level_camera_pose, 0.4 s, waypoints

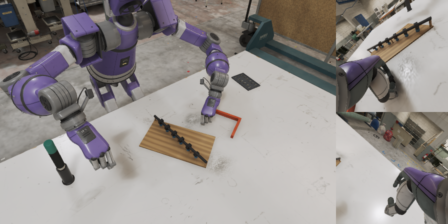R -187 574 389, 0 100 0, 74 0 -68, 21, tips 17 22 106, 17 71 108, 7 44 74, -10 41 66. L 190 839 807, 1 100 0, 41 0 91, 9, tips 17 -30 106, 18 -64 107, 6 -45 63, -10 -42 57. Base. Camera 1596, 0 69 72, 100 -1 0
R453644347500600500574500432021t500500500i500500500m500500500r500500500 L547710452501600500541500591009t500500500i500500500m500500500r500500500 B500500500

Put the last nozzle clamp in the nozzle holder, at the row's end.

Rt500500501i500499500m500500499 L547709452501600500541500591000t500494498i501505498r500499499
